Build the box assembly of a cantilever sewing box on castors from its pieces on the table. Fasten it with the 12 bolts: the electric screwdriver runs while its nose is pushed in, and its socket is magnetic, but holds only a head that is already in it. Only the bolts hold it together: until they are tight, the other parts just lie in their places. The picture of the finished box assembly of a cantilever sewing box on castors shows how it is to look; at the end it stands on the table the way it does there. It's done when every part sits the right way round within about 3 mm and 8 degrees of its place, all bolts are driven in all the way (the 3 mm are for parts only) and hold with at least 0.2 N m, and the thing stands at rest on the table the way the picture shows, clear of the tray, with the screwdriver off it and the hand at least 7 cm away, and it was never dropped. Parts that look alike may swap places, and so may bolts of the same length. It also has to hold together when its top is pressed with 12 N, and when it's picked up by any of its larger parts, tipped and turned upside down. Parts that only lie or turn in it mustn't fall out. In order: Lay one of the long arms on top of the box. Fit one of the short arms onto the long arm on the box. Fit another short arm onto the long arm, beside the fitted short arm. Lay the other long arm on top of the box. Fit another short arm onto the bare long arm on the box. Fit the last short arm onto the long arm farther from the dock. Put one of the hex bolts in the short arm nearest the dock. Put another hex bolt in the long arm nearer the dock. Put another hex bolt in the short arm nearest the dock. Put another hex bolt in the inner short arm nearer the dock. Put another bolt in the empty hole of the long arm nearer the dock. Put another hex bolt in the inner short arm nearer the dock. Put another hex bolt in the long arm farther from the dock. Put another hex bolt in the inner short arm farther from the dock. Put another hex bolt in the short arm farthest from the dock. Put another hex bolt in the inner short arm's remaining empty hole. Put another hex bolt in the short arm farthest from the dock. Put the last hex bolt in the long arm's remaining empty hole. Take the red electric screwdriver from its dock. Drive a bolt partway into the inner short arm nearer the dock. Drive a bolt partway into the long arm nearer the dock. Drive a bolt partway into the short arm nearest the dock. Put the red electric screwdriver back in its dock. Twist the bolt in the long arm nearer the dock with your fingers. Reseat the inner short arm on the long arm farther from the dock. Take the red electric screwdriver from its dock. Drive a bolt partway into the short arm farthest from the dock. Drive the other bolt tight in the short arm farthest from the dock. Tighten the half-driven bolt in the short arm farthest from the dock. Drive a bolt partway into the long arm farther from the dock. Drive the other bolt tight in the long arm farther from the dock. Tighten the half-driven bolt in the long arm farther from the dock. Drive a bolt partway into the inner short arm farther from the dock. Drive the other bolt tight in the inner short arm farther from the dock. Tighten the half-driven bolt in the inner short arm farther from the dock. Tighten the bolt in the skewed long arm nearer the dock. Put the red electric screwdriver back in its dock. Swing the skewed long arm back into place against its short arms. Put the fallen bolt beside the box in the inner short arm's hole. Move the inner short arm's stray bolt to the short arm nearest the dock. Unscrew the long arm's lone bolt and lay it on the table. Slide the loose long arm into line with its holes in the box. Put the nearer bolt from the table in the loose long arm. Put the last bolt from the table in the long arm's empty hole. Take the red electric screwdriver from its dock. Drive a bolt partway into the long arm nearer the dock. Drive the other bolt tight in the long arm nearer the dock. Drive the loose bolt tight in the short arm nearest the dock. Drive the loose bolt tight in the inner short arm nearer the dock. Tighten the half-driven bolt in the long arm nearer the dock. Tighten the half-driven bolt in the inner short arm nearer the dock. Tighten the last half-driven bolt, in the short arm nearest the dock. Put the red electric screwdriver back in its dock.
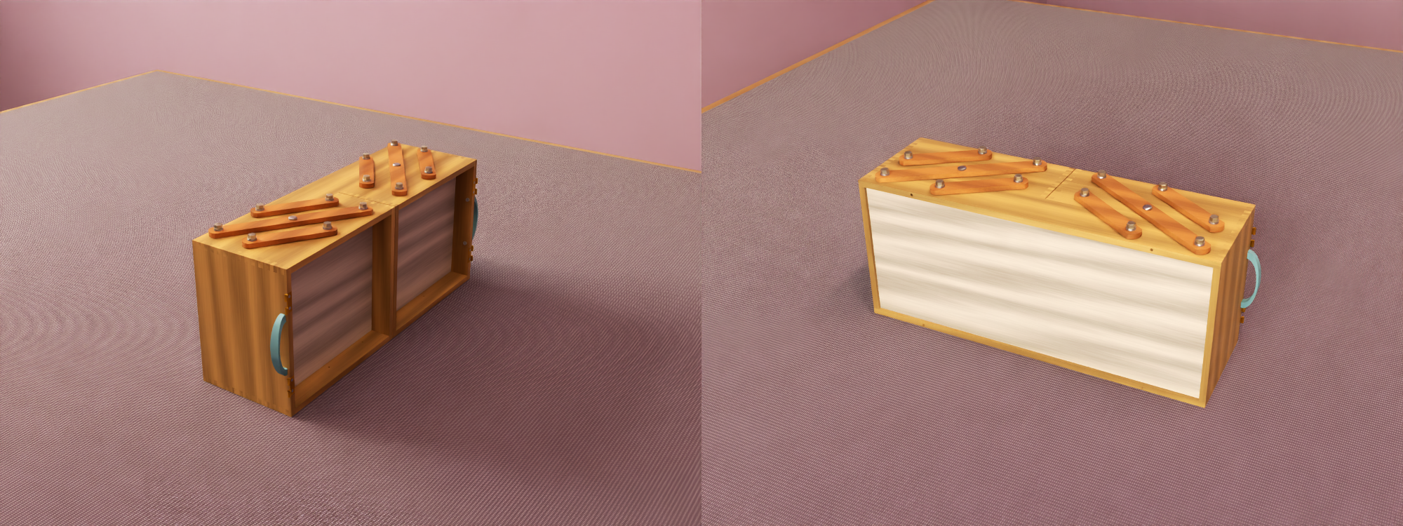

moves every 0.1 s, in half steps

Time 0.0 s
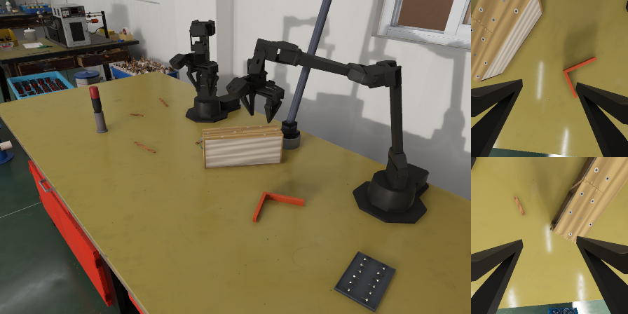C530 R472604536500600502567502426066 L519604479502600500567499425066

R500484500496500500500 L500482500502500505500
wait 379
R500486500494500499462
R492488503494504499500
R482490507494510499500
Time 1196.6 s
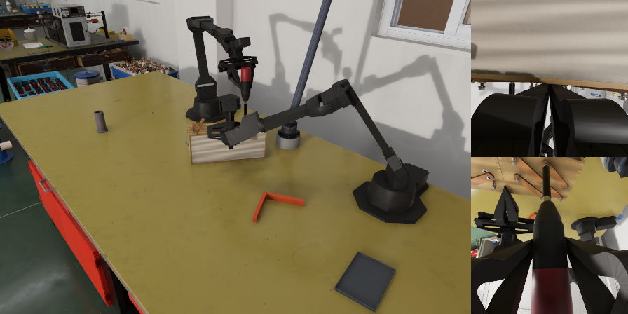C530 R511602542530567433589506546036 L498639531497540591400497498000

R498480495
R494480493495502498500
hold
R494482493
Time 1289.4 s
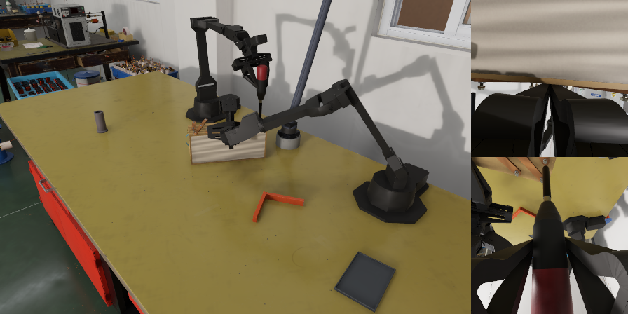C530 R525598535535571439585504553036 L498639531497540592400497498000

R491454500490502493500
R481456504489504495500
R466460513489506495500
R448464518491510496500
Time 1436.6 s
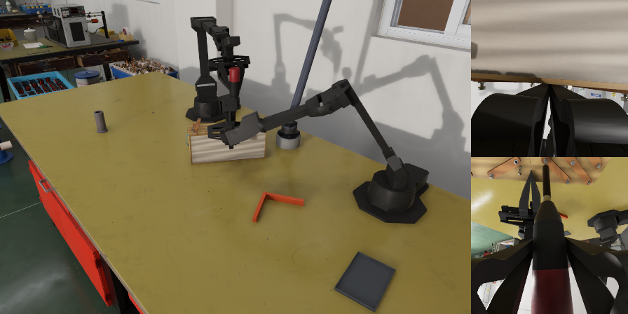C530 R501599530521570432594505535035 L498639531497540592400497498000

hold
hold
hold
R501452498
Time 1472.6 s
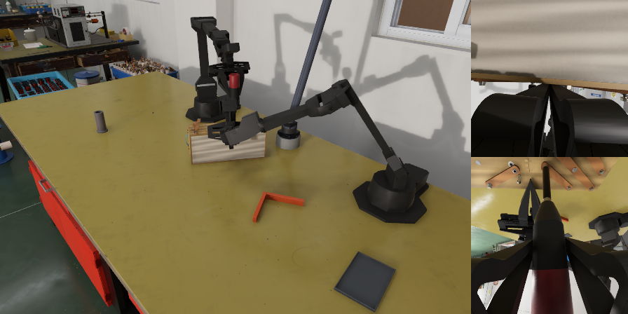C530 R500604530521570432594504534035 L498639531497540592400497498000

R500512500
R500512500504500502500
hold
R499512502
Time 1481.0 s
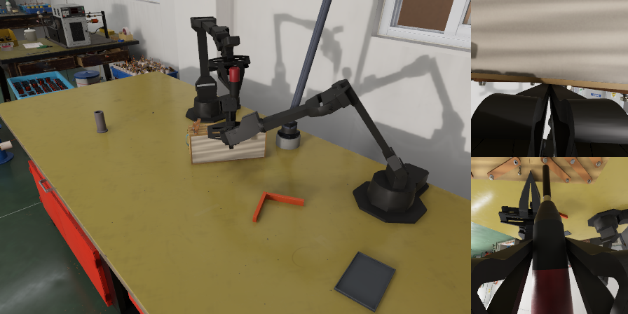C530 R501599530521570432594505534035 L498639531497540592400497498000

hold
hold
hold
hold
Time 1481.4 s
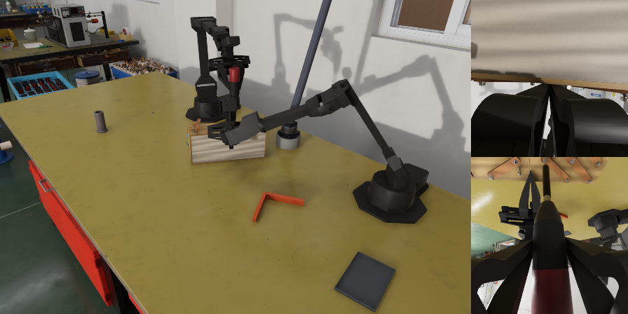C530 R501599530521570432594505534035 L498639531497540592400497498000

hold
hold
hold
hold
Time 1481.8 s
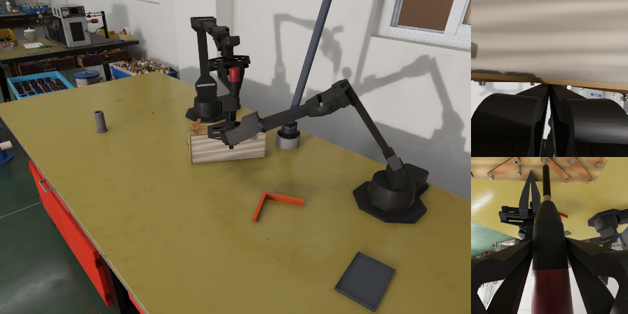C530 R501599530521570432594505534035 L498639531497540592400497498000

hold
hold
hold
hold
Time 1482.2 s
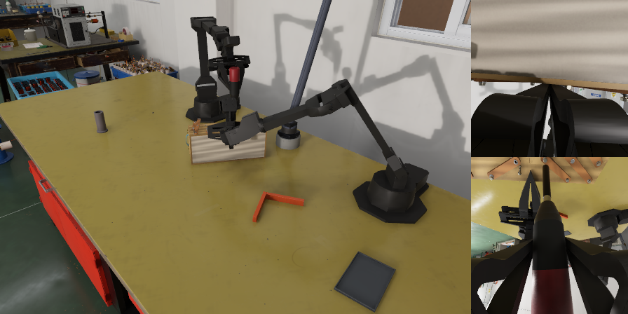C530 R501599530521570432594505534035 L498639531497540592400497498000

hold
hold
hold
hold
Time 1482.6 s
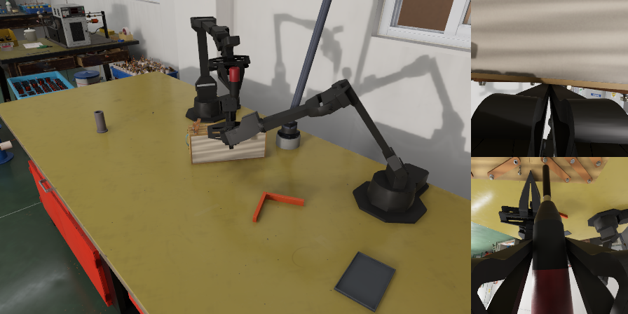C530 R501599530521570432594505534035 L498639531497540592400497498000

hold
hold
hold
hold
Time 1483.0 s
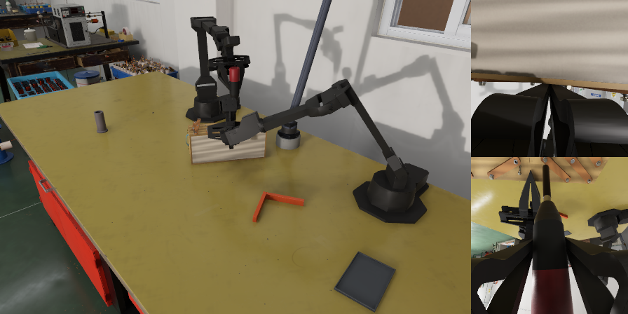C530 R501599530521570432594505534035 L498639531497540592400497498000

hold
hold
hold
hold
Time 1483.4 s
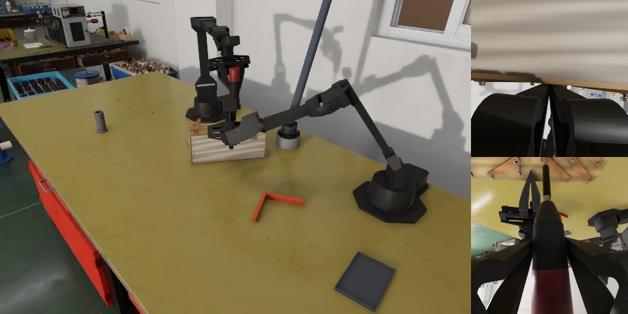C530 R501599530521570432594505534035 L498639531497540592400497498000

hold
hold
hold
hold
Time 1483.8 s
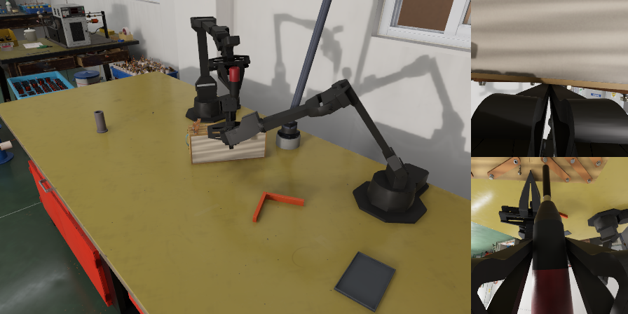C530 R501599530521570432594505534035 L498639531497540592400497498000

hold
hold
hold
hold
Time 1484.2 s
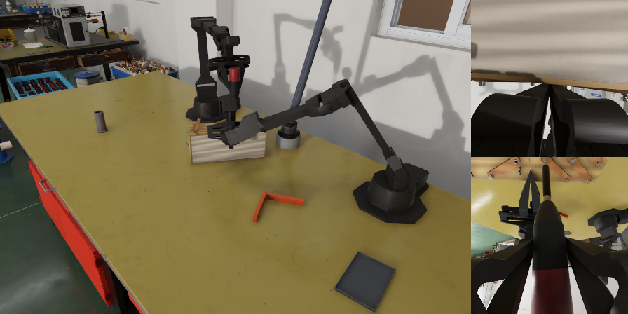C530 R501599530521570432594505534035 L498639531497540592400497498000

hold
R494456493488502497500
R486458487488504497500
R470458480490508498500
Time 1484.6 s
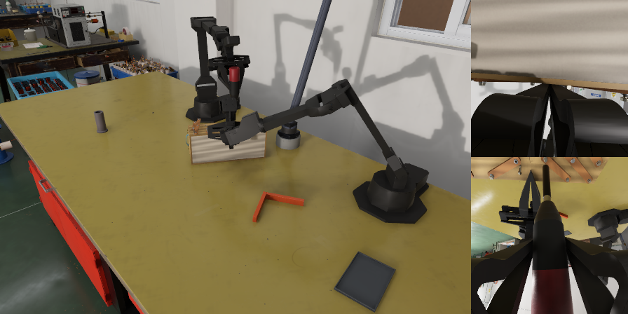C530 R500599530521570432594505534035 L498639531497540592400497498000

R451460472490512498500
R433460464490518498500
R420462458490522498500
R412462456490524498500
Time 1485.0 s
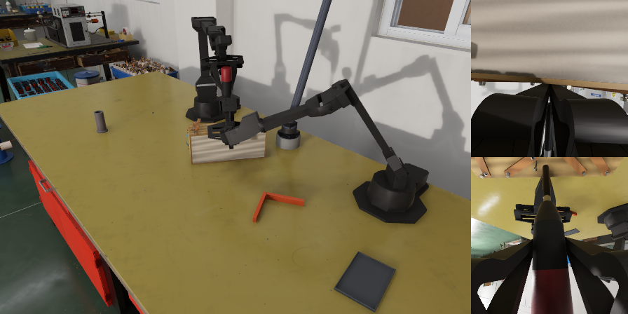C530 R492598526516570430596505526035 L498639531497540592400497498000

R408462457490524498500
R407462458490524498500
R407460458489524500500
R410462460489524500500
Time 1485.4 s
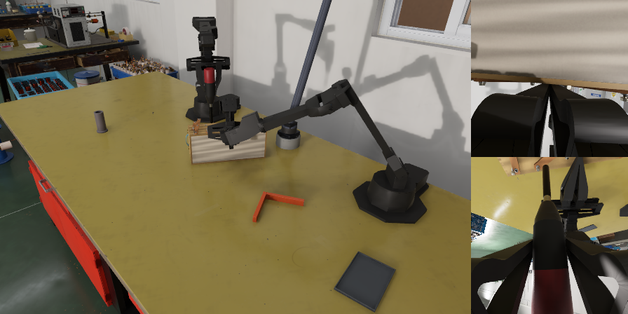C530 R480597521508569428599504515035 L498639531497540592400497498000

R413462464489522500500
R424466468489520500500
R438472472491516500500
R459476479491512500500
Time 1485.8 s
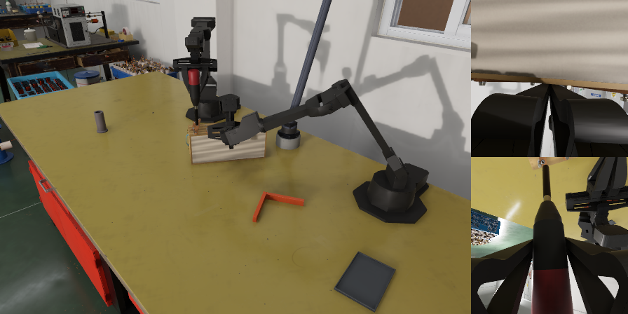C530 R466598516498570428600505503035 L498639531497540592400497498000

R476480485
R487480490
R492480492492502499500
hold
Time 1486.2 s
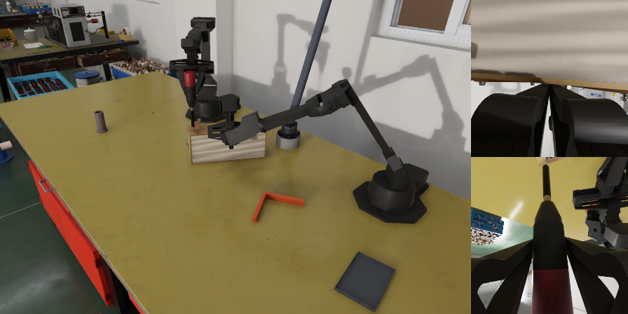C530 R463598515497569428600505501035 L498639531497540592400497498000

R495484498
hold
hold
hold
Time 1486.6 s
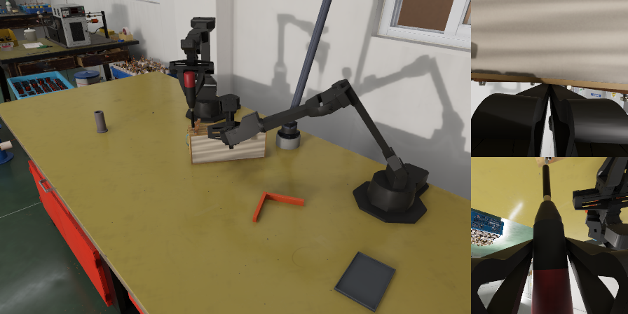C530 R463599515497569428600505500035 L498639531497540592400497498000

hold
hold
hold
hold
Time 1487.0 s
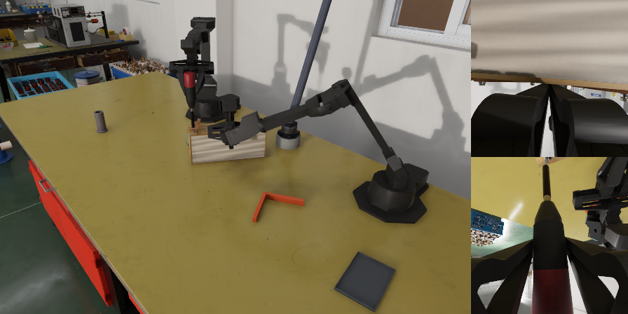C530 R463599515497569428600505500035 L498639531497540592400497498000

hold
hold
hold
hold
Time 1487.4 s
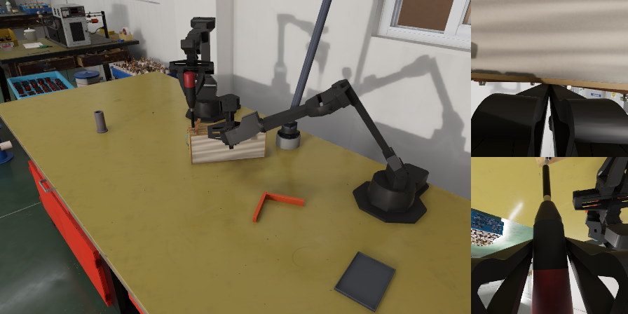C530 R463599515497569428600505500035 L498639531497540592400497498000

hold
hold
hold
hold
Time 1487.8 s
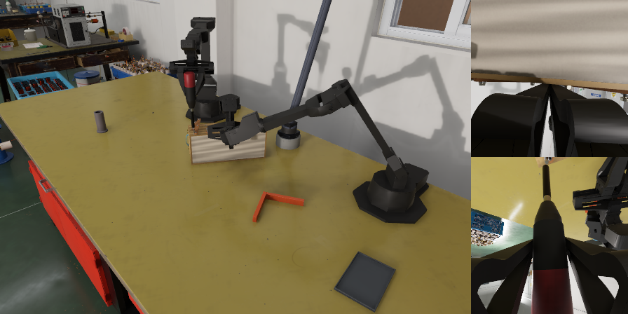C530 R463599515497569428600505500035 L498639531497540592400497498000

hold
hold
hold
hold
